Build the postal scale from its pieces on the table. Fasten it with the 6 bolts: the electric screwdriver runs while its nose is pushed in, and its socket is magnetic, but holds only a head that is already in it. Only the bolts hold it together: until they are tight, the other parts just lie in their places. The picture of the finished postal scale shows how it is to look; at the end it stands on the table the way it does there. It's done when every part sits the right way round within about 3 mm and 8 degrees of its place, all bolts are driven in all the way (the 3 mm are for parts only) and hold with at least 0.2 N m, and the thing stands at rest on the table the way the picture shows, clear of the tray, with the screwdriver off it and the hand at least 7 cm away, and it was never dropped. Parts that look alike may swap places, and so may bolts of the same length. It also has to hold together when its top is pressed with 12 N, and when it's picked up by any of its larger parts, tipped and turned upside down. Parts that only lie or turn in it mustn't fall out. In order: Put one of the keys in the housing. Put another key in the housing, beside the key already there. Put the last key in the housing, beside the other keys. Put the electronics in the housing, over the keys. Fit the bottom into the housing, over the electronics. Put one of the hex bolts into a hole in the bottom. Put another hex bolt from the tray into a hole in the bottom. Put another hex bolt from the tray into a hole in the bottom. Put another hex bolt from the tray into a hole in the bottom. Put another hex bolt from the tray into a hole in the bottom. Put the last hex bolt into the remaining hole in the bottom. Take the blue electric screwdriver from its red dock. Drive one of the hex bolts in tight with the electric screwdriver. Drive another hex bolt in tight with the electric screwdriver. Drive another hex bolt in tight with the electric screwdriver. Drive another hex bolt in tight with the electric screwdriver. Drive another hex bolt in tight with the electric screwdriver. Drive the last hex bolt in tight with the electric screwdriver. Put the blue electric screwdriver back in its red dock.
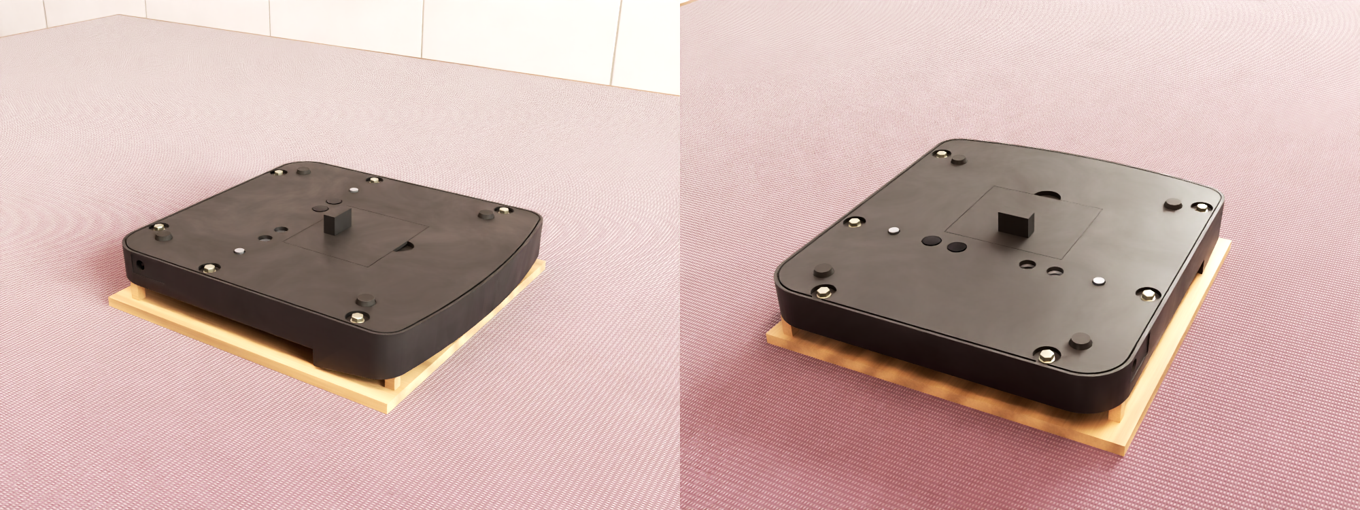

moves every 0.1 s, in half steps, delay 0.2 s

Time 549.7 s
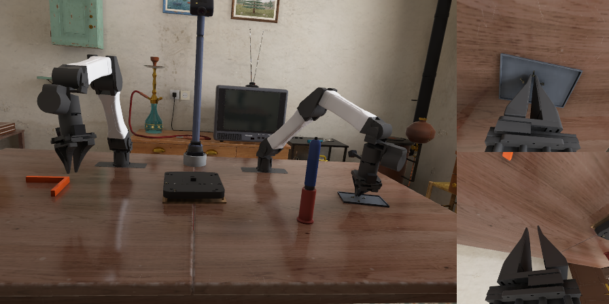C513 R394574464519597483564502577018 L617593513501598521600500493006

L436430428475508487500
L408434416472512485500
L389440416471514487500
L376448423470514489500
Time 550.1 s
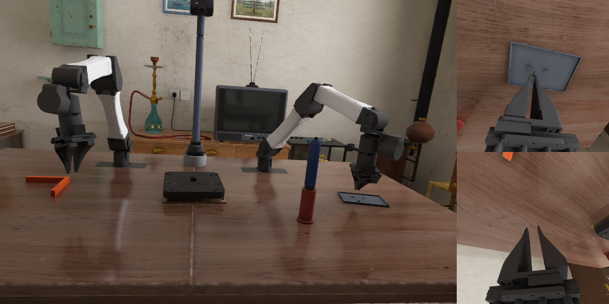C513 R394574464519597483564502577018 L610584506507599513599494489006

L374452429471514492500
L374450438467512494500
L372448443467512496500
L366448452466514498500
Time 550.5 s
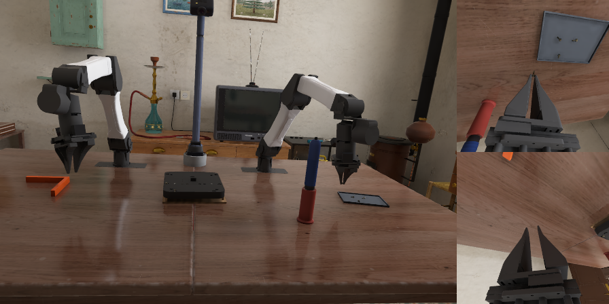C513 R394574464519597483564502577018 L589577495513599499597487479006

L360450460465514500500
L355456471466516502500
L353458481467516505500
L353458487466516507500
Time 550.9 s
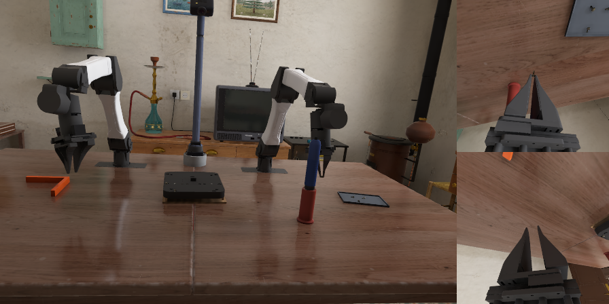C513 R394574464519597483564502577018 L572572490513598486594484472006

L355460491465516509500
L356464493464516512500
L357474492463516514500
L356486484464518517500
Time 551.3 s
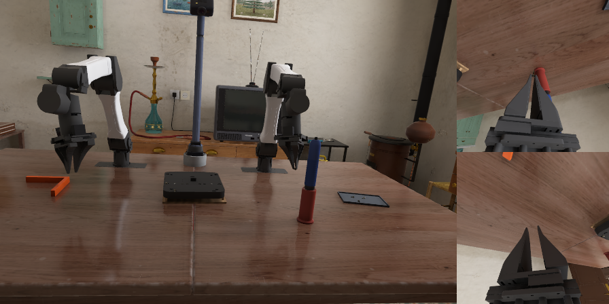C513 R394574464519597483564502577018 L550567490507596471591482463006

L355502477467518520500
L353524472473518521500
L352538474475518522500
L348538477477518523500
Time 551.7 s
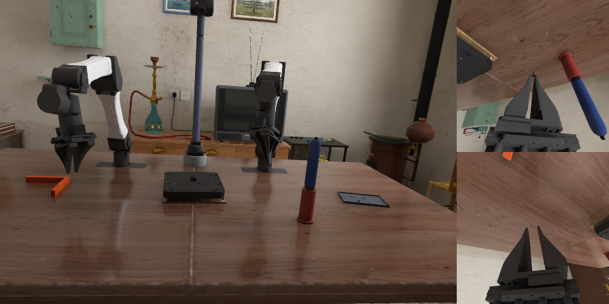C513 R394574464519597483564502577018 L527568489496591458587483454006

L346536482478518525500
L344528486477518527500
L343528494479520528500
L344532507483520529500
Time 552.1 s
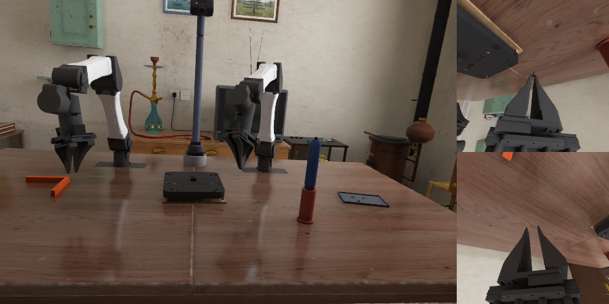C513 R394574464519597483564502577018 L508571489484586452583486446006

L342534520485520528500
L345532530487522529500
L347528539489522530500
L347526548491522531500
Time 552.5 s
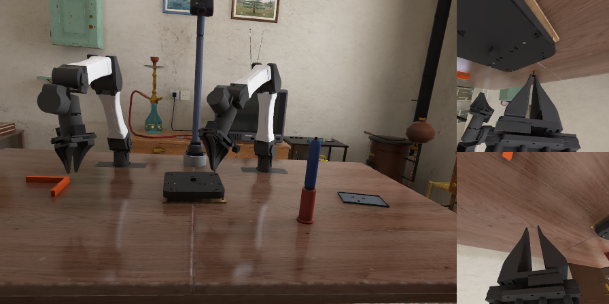C513 R394574464519597483564502577018 L487575492468580449577490437006

L351524559491522531500
L360522569493522530500
L373524575494522528500
L393528575498520523500
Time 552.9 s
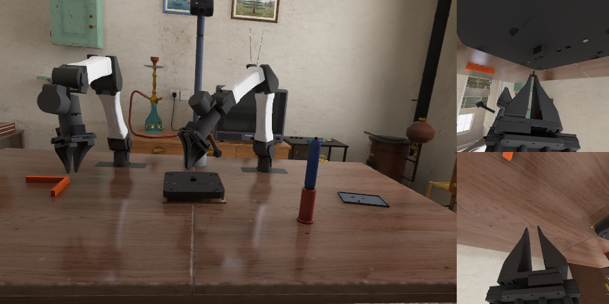C513 R394574464519597483564502577018 L466578502452573451569496428006

L416534566501518518500
L442542553501514512500
L465544539504508506500
L482544525
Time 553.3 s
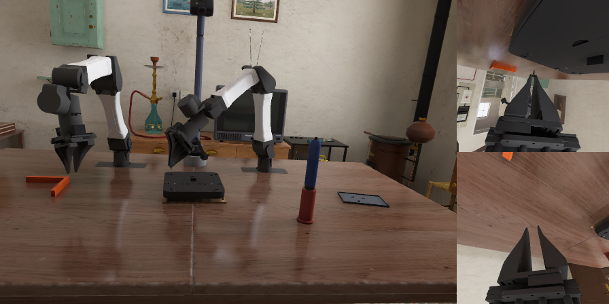C513 R394574464519597483564502577018 L453581513441568456561501421006

L491536516504502502500
L494526508
L495520507
hold
